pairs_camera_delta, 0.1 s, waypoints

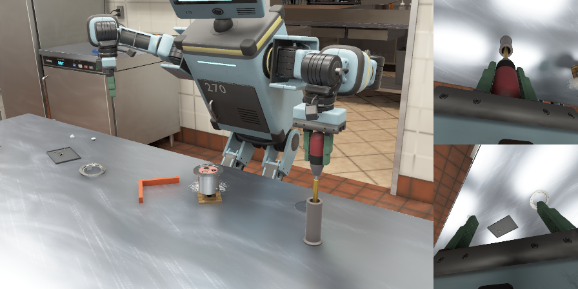R -380 -200 1659, 3 94 35, 21 33 -92, 108. L 237 30 1073, 3 94 34, -80 -18 58, 36. Base. Camera 630, -3 -94 -34

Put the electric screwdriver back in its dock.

R: position x=+0 y=+0 z=+0 rotation rx=-0.2 ry=+0.3 rz=+0.0 | L: position x=+1 y=+29 z=+10 rotation rx=+0.8 ry=-0.1 rz=+0.1 grip=-10 | base forward=+0 left=+0 turn_left=+0.0
